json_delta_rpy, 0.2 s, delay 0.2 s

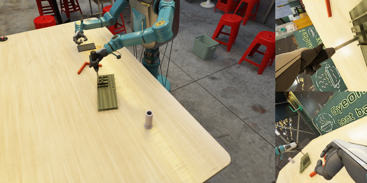R 571 -79 129, -34 92 -20, 94 33 -4, 4, tips 18 33 106, 18 60 108, 6 44 74. L 649 333 185, 65 65 -40, -70 71 3, 0, tips 67 -96 78, 21 -31 71, 5 -29 59. Base. Camera 839 1181 833, -36 -61 -71, -87 50 1

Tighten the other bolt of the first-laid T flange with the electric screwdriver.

{"left": {"position": {"x": -7.3, "y": -19.7, "z": 2.1}, "rotation": {"roll": 7.4, "pitch": -2.7, "yaw": -0.2}}}
